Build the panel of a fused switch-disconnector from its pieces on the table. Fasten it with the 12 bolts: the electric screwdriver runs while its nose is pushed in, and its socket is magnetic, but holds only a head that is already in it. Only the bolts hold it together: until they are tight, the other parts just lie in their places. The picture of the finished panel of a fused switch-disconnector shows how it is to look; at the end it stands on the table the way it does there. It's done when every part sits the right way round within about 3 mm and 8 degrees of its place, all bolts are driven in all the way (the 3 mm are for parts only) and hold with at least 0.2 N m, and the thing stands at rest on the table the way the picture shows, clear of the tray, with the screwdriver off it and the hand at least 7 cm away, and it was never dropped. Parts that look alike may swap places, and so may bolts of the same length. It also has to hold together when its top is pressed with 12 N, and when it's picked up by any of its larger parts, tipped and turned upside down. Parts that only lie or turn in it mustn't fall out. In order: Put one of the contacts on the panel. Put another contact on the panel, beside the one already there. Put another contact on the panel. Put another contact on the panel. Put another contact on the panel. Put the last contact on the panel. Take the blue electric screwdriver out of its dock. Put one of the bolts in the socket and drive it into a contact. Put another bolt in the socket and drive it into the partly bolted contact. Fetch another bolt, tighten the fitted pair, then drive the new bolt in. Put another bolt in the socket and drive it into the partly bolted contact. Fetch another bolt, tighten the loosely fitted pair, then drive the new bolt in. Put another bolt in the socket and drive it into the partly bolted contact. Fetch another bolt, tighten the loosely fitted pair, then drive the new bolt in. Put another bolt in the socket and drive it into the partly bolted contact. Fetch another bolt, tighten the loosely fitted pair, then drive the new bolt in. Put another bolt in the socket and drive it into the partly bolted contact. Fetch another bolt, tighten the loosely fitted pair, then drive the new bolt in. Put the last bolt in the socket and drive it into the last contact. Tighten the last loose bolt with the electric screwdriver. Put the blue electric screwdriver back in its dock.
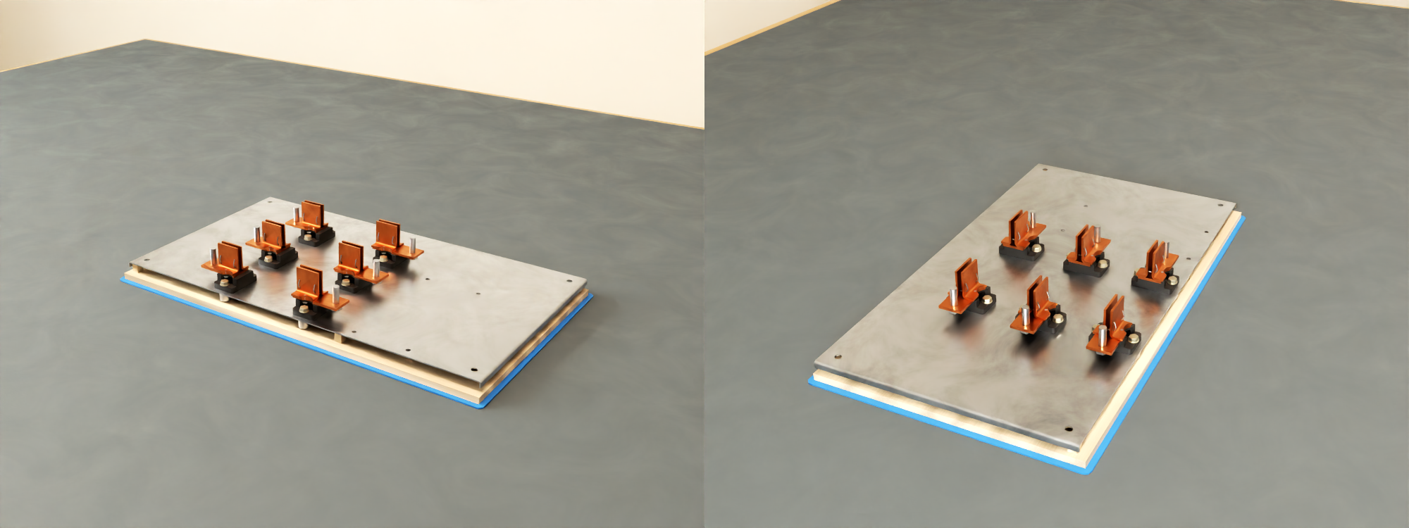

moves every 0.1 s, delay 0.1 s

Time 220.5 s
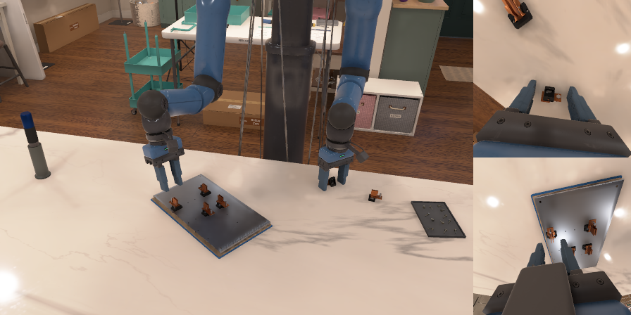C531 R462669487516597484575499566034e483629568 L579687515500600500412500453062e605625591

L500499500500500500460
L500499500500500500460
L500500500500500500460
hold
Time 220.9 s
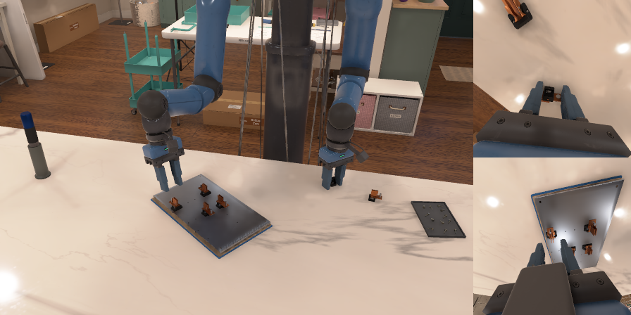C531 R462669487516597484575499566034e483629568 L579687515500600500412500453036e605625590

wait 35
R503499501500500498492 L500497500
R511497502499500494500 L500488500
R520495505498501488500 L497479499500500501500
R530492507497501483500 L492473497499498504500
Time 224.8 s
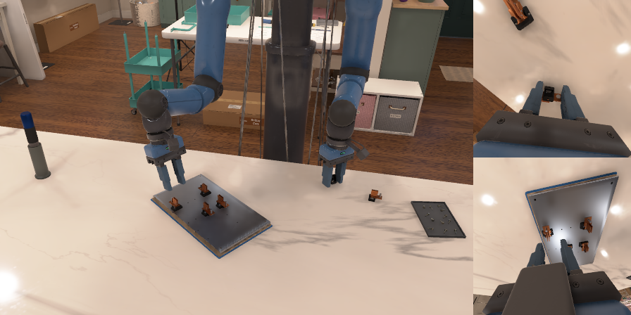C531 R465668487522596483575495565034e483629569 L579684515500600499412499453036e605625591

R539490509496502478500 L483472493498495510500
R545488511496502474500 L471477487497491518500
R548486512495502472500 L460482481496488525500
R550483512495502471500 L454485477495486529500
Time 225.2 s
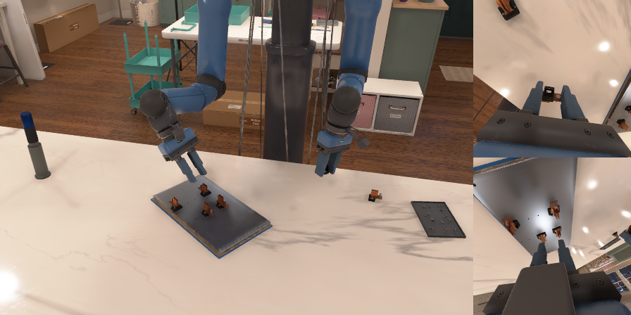C531 R483663492552582476572473564026e485630575 L569673511480598495419480445036e604626590

R549482512495502471500 L452487476495485531500
R546483512495502472500 L453488477495484532500
R542486510495502475500 L454487476494484533500
R536492506497502481500 L455486475494484532500
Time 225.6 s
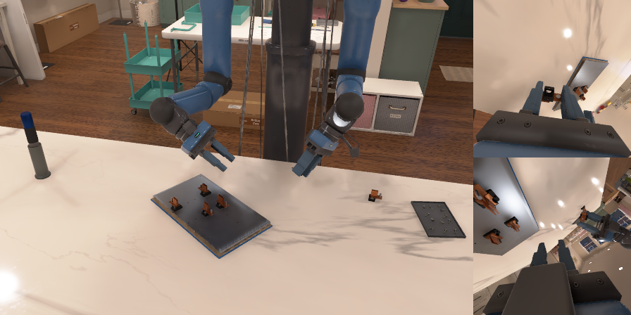C531 R503656497579552469558451565026e490631586 L548667500441578479451445432036e602626589

R529499502498501488500 L458486475494484530500
R520503498 L463488477495486527500
R512503497 L470490482496489523500
R505502498500500499500 L479493487497492516500
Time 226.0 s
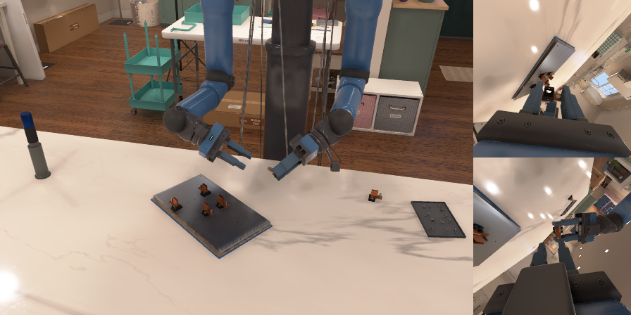C531 R515655497586539467551444566026e492631592 L531661490421546459493428431036e605626589

L488496492498494510500
L495498497
hold
hold
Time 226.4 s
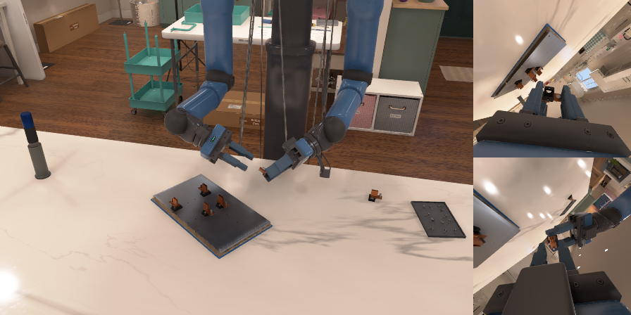C531 R515656497586539467550444566026e492631592 L526660487419535453507426433036e607626586

hold
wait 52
R503501499
R508503497
R513505495
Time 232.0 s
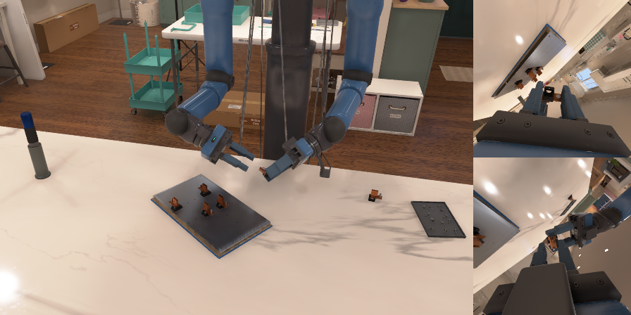C531 R516656497586539467550444566026e492631592 L526660487419535453507426433036e607626586

R515507494
R515507494
R512505495
R508503497
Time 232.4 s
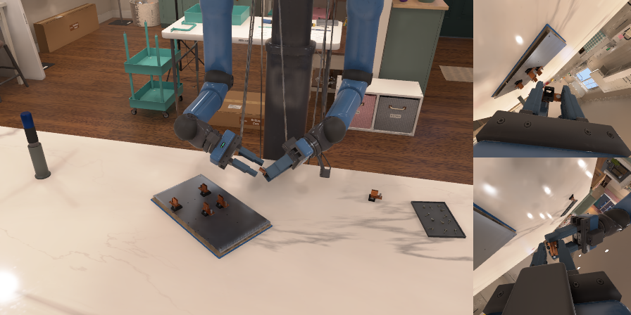C531 R523659494586539467550444566026e491631591 L526660487419535453507426433036e607626586

hold
hold
R500500500499500500480
hold
hold
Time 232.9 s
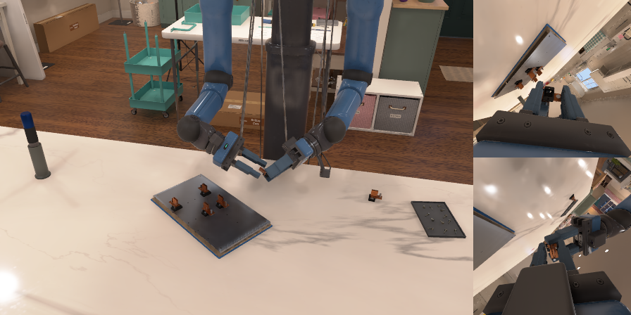C531 R524660493586539467550444566026e491631591 L526660487419535453507426433036e607626586

hold
hold
hold
hold
R500500500500500499497
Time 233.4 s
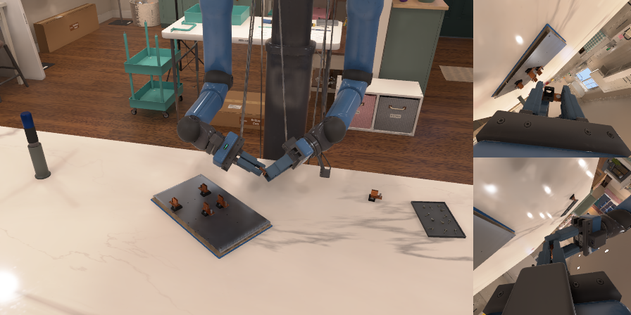C531 R524660493586539467551445566008e491631591 L526660487419535453507426433036e607626586

hold
hold
hold
L500499500500500501500
hold
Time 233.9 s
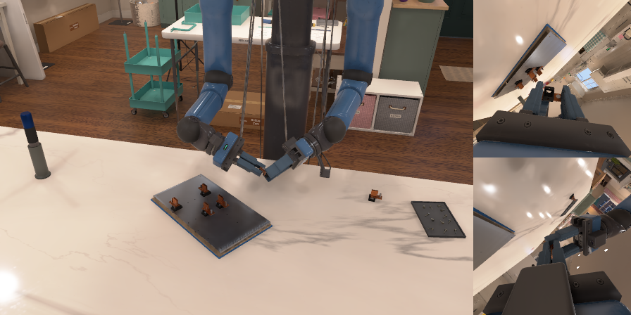C531 R524660493586538467550444566008e491631591 L526660487419535453507426433036e607626586

hold
L500500500500500500522
hold
hold
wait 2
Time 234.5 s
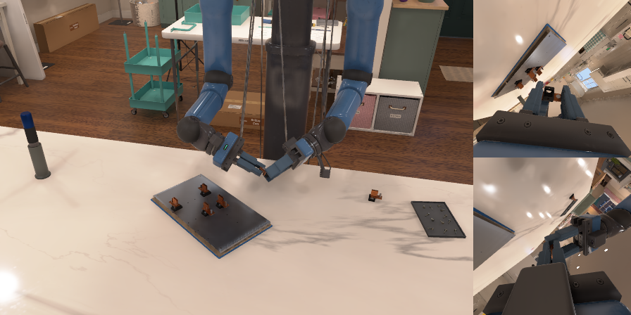C531 R524660493586538467550444566008e491631591 L526660487419535453507426433036e607626586

hold
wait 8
R499499501 L500499501
R492497502501500501500 L506497504
R484495503501500503500 L515494508500500499474
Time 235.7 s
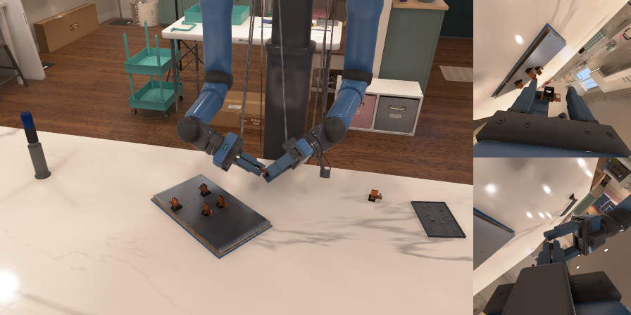C531 R524660493586538467550444566008e491631591 L526660487419535453507426433058e607626586

R475498497503499510500 L526495512501499495500
R467503490506497518500 L535498513503499490500
R461508482508496526500 L544505511506498480500
R456511476509496532500 L552514508509497471500
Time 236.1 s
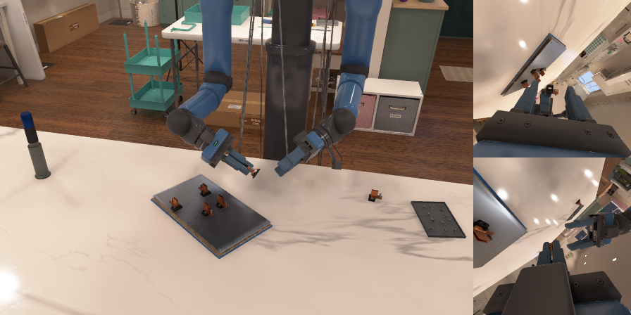C531 R513659492580552470557449565008e490631586 L537658492422542453502427431046e605623595

R454511475510495534500 L557518506510496466500
R453510476511495535500 L560518506510496464500
R452509477511496535500 L562517506510496464500
R452508477510496534500 L563515505510495464500
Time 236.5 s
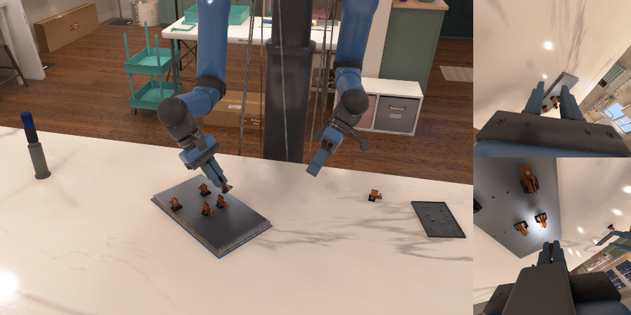C531 R494664482547587485572472563008e485629567 L561665496453578459474443422032e601622599

R459508479509496529500 L563514505510495464500
R468509483507497523500 L561513506511496464500
R481511489504498514500 L555511506510496467500
R492512496502499507500 L548509506508497471500
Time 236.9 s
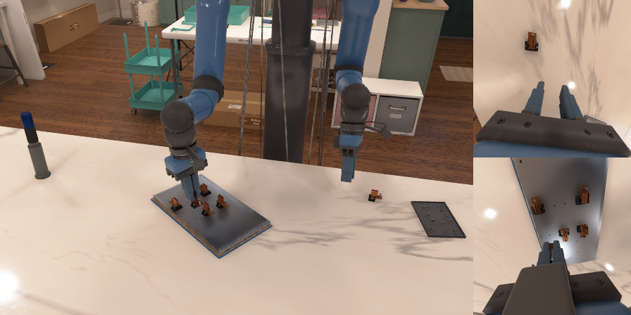C531 R476668473507600500576495565008e484624551 L588671498503596471457475413032e601625593

R498508499 L536506505506498477500
L524503503504498484500
L513501501502499492500
hold
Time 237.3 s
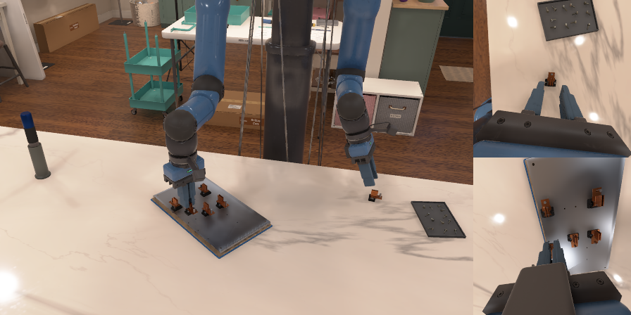C531 R474672472501600502576498565008e485624550 L604674500535591481456498410032e601626589

hold
hold
hold
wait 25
R501504500
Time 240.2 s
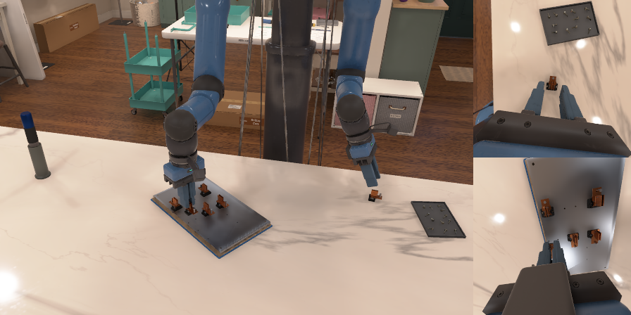C531 R474672472501600501576498565008e485624550 L605674500537591481456499410032e601626589

R502510500
R502513501
R502512501
R501511500
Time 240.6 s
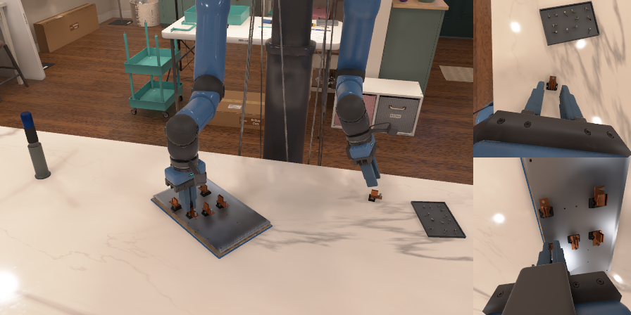C531 R474676472501600502576498565008e485624550 L605674500537591481456499410032e601626589

R500509500
R500507500
R500506500
hold
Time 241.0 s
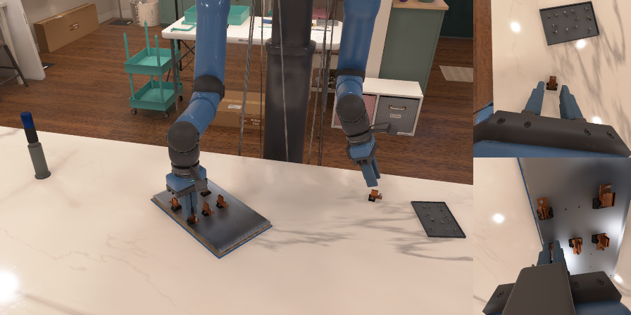C531 R475680472501600502576498565008e485624550 L605674500537591481456499410032e601626589

L500500499
hold
hold
hold
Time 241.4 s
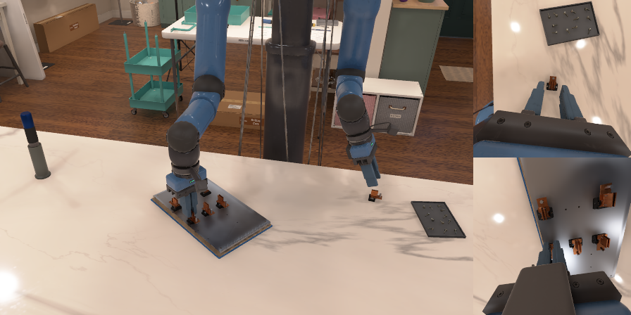C531 R475680472501600501576498565008e485624550 L605674500537591481456499410032e601626589

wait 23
R500503499
R500501499
R500500499
hold
hold
hold
hold
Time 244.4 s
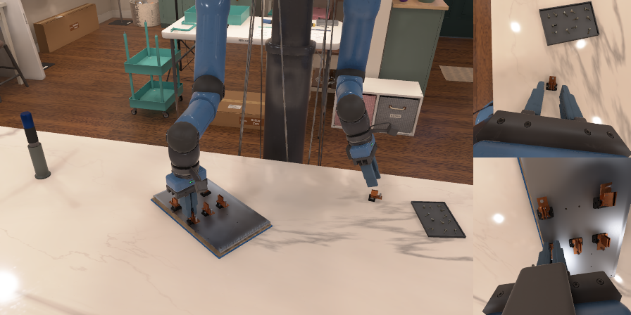C531 R475680472501600502576498565008e485624550 L605674500537591481456499410032e601626589

hold
hold
hold
hold
hold
hold
hold
hold
hold
hold
hold
hold
hold
hold
hold
hold
hold
hold
hold
hold
hold
hold
R499500500
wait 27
R500500501500500500526
hold
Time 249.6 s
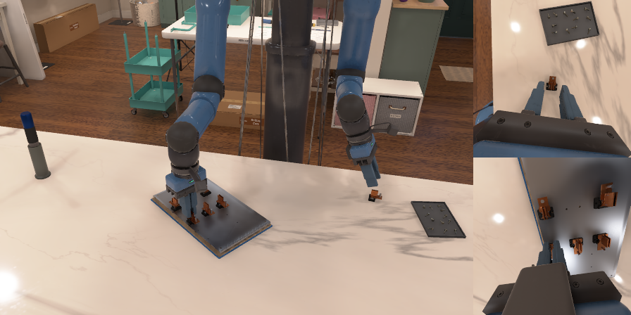C531 R474680472501600501576498565008e485624550 L605674500537591481456499410032e601626589

hold
hold
hold
hold
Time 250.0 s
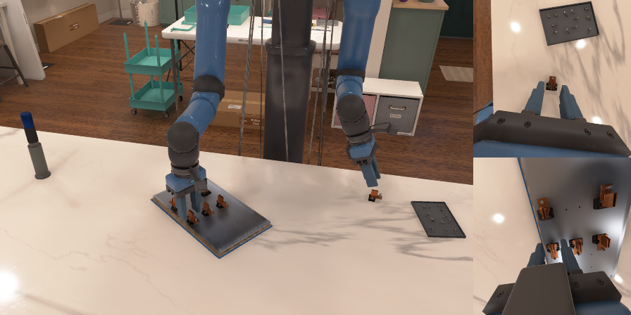C531 R474680472501600501576498565034e485624551 L605674500537591481456499410032e601626589

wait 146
R500498500 L500501500500499500500
R500493500 L501508499500496499500
R500487500 L501515498500493499500
R500483500 L500517498500494500500
R500480499 L500515498500498501474
